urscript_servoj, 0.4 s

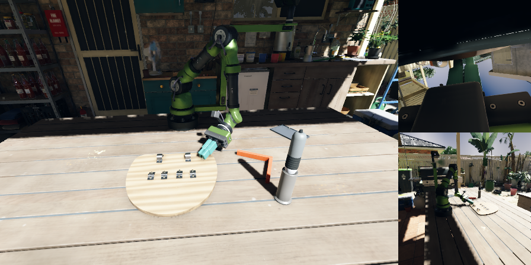R joints -49 44 -1 129 -106 80 -30, 341 79 31, 65 -66 -38, 71 70 0, 6. Camera 906 29 422, -88 5 -47, 7 100 -2
servoj([-0.8588, 0.7749, -0.0227, 2.2543, -1.8523, 1.3990, -0.5230])
rq_move(239)

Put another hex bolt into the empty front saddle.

servoj([-0.8484, 0.7523, -0.0172, 2.2626, -1.8465, 1.3834, -0.5308])
rq_move(246)
